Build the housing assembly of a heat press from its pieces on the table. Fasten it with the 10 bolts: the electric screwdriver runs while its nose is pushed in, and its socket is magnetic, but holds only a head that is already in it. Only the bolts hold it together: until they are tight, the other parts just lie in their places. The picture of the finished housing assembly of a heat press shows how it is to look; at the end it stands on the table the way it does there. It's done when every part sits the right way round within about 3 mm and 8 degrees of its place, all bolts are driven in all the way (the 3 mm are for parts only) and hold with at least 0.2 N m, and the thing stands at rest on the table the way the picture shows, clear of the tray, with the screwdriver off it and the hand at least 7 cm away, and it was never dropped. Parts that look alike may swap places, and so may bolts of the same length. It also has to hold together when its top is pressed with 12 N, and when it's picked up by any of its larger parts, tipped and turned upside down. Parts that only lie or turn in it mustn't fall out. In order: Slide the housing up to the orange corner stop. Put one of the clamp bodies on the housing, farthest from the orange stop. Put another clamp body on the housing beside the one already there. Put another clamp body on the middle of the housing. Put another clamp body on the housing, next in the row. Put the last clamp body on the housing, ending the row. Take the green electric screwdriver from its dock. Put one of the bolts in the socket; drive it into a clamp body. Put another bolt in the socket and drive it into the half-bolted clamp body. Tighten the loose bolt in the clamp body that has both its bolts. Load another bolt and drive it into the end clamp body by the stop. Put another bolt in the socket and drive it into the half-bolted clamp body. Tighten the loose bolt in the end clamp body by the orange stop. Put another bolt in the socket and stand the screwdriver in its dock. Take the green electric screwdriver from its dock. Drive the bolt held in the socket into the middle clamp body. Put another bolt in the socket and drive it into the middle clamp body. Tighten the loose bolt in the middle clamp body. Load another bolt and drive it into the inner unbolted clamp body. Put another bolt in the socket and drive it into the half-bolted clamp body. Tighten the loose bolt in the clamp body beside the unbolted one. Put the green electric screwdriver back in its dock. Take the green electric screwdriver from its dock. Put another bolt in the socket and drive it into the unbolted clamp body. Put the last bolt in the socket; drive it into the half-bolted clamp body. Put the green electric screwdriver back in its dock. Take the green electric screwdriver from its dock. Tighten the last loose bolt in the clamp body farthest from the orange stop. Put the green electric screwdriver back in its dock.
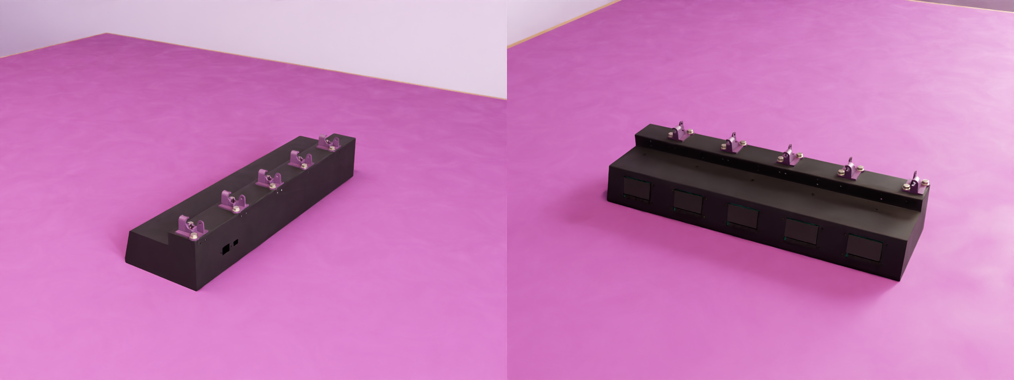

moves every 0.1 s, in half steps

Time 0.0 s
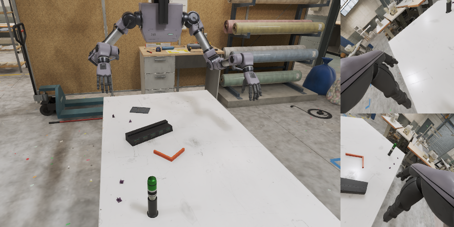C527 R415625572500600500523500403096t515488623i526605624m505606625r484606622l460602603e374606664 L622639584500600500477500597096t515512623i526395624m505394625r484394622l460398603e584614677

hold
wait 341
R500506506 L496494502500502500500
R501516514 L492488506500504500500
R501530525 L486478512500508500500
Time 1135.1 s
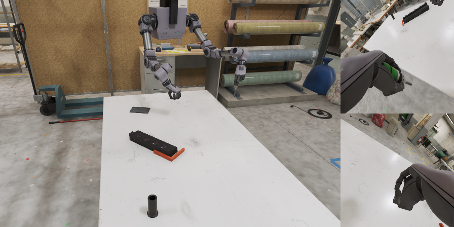C527 R513676645501600500600499496000t515541608i521550609m505543570r489541562l473538556e465627719 L633656686500600508528492596028t514475624i522433625m505432625r488457556l472460551e591612766

R497502497501502501500 Li500516495m499516493
Li500516495m499516493
Li500516495m499516493
Li500516495m499516493
Li500516495m499516493
Li500516495m499516493
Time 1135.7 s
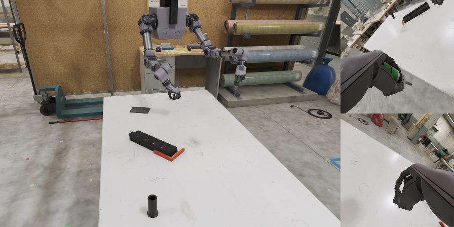C527 R513676645501600500600499496000t515541608i521550609m505543570r489541562l473538556e465627719 L633656687500600508528492596028t514475624i522433625m505432625r488457556l472460551e591612766

Li500516495m499516493
Li500516495m499516493 B503498495
Li500516495m499516493 B508495485
Li500516495m499516493 B513491474
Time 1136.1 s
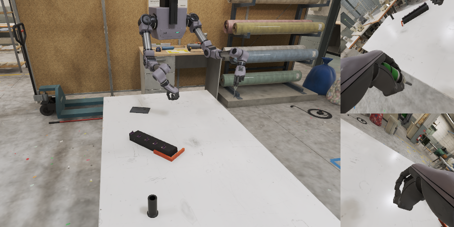C527 R509676642501600500600499493000t515541608i521550609m505543570r489541562l473538556e464627718 L630656681501600508531492595028t514475624i522433625m505432625r488457556l472460551e590612762

Li500516495m499516493 B518487464
Li500516495m499516493 B524483455
Li500516495m499516493 B528480447
R500498497 Li500516495m499516493 B532476439
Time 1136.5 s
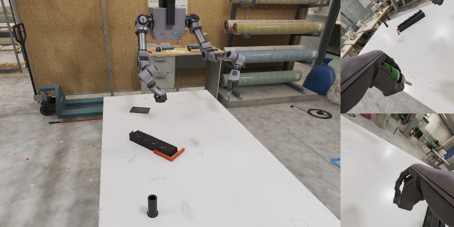C527 R484676629501600500598499479000t515541608i521550609m505543570r489541562l473538556e451627711 L609656650502600508544492589028t514475624i522433625m505432625r488457556l472460551e582612739

Li500516495m499516493 B535473432
Li500516495m499516493 B536472428
Li500516495m499516493 B538471424
Li500516495m499516493 B540470420
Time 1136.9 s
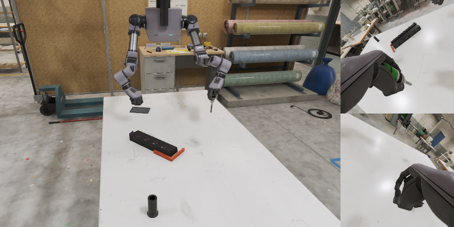C527 R442676616501600500591499458000t515541608i521550609m505543570r489541562l473538556e429627704 L569656609503600508563492577028t514475624i522433625m505432625r488457556l472460551e563612702

Li500516495m499516493 B540469420
Li500516495m499516493 B540468420
Li500516495m499516493 B539470422
Li500516495m499516493 B538471425
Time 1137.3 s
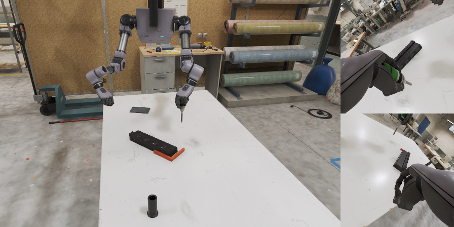C527 R395676613501600500578499437000t515541608i521550609m505543570r489541562l473538556e403627702 L516656576505600507580492560028t514475624i522433625m505432625r488457556l472460551e533612668

Li500516495m499516493 B536473429
Li500516495m499516493 B532475436
Li500516495m499516493 B528479444
Li500516495m499516493 B525482452
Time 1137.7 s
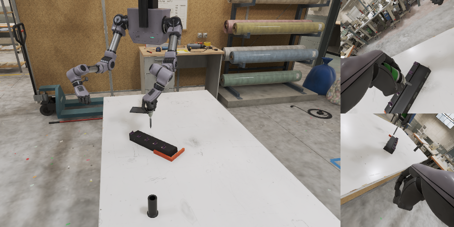C527 R358676619501600500565499424000t515541608i521550609m505543570r489541562l473538556e382627704 L471656560506600505589492544028t514475624i522433625m505432625r488457556l472460551e503612646

Li500516495m499516493 B520486461
Li500516495m499516493 B515489470
Lt504471490i500516495m499516493 B510493481
Li500516495m499516493 B505497491
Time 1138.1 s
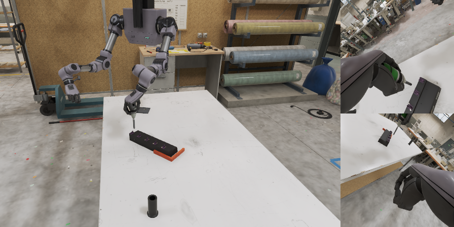C527 R343676624501600500559499419000t515541608i521550609m505543570r489541562l473538556e372627707 L450656555507600505593492537028t515475624i522433625m505432625r488457556l472460551e487612638

Li500516495m499516493
Lt503470490i500517495m499516493
Li500517495m499517493
Li500517495m499517493
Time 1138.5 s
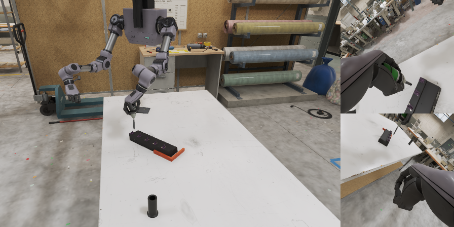C527 R343676624501600500559499419000t515541608i521550609m505543570r489541562l473538556e372627707 L451656555506600505593492537028t515475624i522433626m505432625r488457556l472460551e486612638

Li500517495m499516493
Li500517495m499516493
Lt503471490i500516494m499516493
Li500516494m499516493
Li500516495m499516493
Lt504468488i500518494m499518492
Lt504466488i499519494
Li499519494
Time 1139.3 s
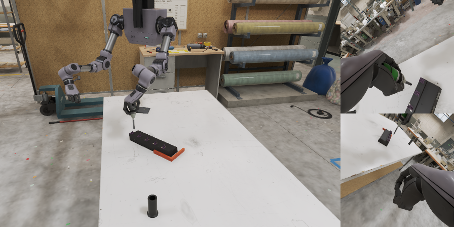C527 R343676624501600500559499419000t515541608i521550609m505543570r489541562l473538556e372627707 L451656555506600505593492537028t515475624i522432625m505432625r488457556l472460551e486612638

Li499519494m499518492
Lt504468488i500518494m499518492
Lt503470490i500517495m499517493
Lt503471490i500517495m499516493
Lt503472491i500516495m499516493
Lt503473491i500516495m499515493
Li500515495m499515493
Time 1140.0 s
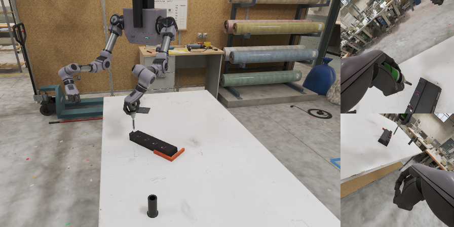C527 R343676624501600500559499419000t515541608i521550609m505543570r489541562l473538556e372627707 L450656555506600505593492537028t515475624i522432625m505432625r488457556l472460551e486612638

Lt503474492i500515496m499515494
Lt503470490i500517495m499517493
Lt503469489i500518494m499518492
Li500518494m499517492
Li500518494m499517492
Li500517494m499517492
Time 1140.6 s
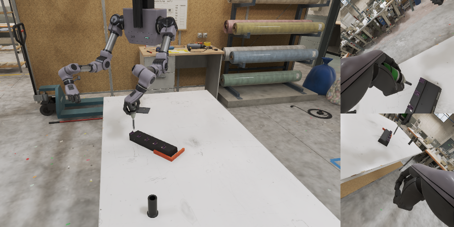C527 R343676624501600500559499419000t515541608i521550609m505543570r489541562l473538556e372627707 L450656555506600505593492537028t514475624i522432625m505432625r488457556l472460551e486612638

Li500518494
Lt504469489i500518494m499517492
Li500518494m499518492
Lt504468488i500518494m499518492
Li500518494m499518492
Li500518494m499518492
Li500518494m499518492
Li500518494m499518492
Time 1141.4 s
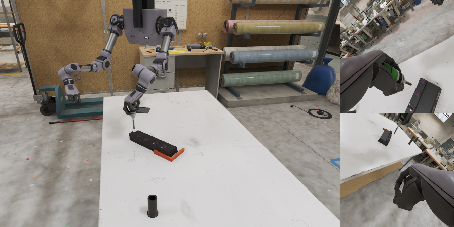C527 R343676624501600500559499419000t515541608i521550609m505543570r489541562l473538556e372627707 L450656555506600505593492537028t514475624i522432625m505432625r488457556l472460551e486612638

Li500518494m499518492
Li500518494m499518492
Li500518494m499518492
Li500518494m499518492
Li500518494m499518492
Li500518494m499518492
Li500518494m499518492
Li500518494m499518492
